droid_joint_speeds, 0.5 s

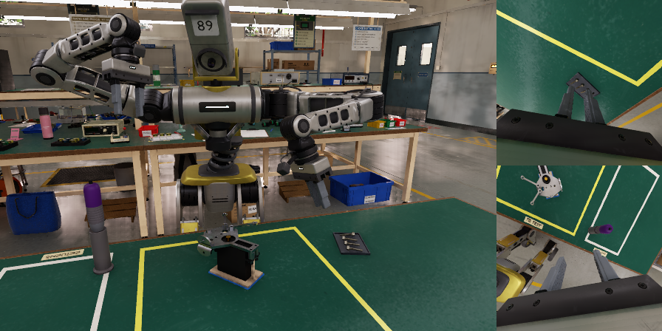R joints 144 63 -99 127 -59 100 17, 307 -230 1139, 24 1 -97, 72 -67 18, 52. L joints 94 50 -99 116 -105 99 -5, 416 258 907, 11 34 -93, -92 -31 -22, 20. Torso joints 372. Base. Camera 1174 -16 1234, -95 10 -28, 11 99 -1

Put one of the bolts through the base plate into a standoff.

[0.00, 0.00, 0.00, 0.00, 0.00, 0.00, 0.00, 0.53, -0.12, 0.35, -0.32, 0.13, -0.49, -0.23, -1.20, 0.79, 0.000, 0.000, 0.000, 0.000]
